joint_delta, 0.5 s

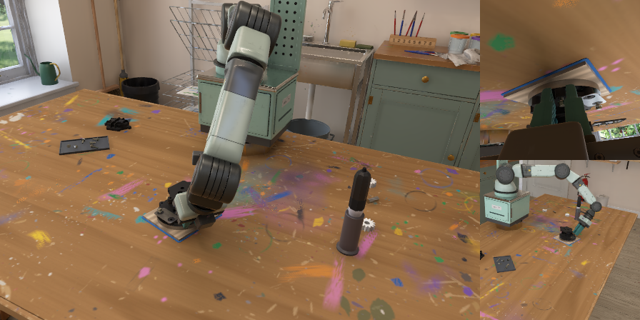R joints -31 79 -18 59 0 76 -31, 489 91 37, -37 -48 -80, 79 -61 0, 16. Camera 1057 463 545, -80 -37 -47, -43 90 3

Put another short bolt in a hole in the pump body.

R500433498548496496492505
